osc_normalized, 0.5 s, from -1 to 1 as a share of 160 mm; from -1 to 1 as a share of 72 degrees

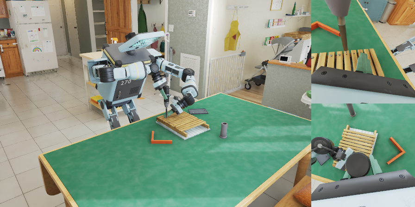R 549 2 232, 47 22 -86, 42 -91 -1, 36. L 504 29 62, -33 -78 -53, -92 39 -1, 0. Base. Camera 1716 -1017 804, -73 57 -37, 62 78 0

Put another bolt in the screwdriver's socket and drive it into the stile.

[0.006, 0.005, -0.040, 0.000, 0.000, 0.000, 0.52, 0.001, -0.001, -0.012, 0.000, 0.000, 0.000, 1.00, 0.000, 0.000, 0.000]
